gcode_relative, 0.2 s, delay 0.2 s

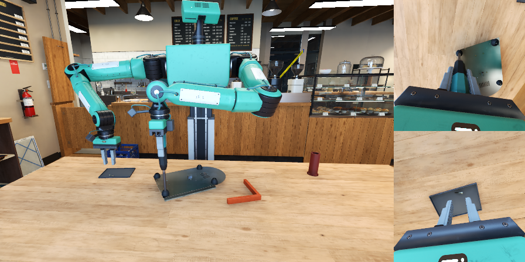R 356 -405 76, 1 0 -100, 0 -100 0, 29. L 527 -98 199, -1 1 -100, -100 -2 1, 28. Base. Camera 1146 82 431, -97 -9 -24, -9 100 -1

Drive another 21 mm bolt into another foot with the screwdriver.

T2 G91 G1 X0.0 Y0.0 Z0.0 A0.0 B0.0 C0.0 S0.0
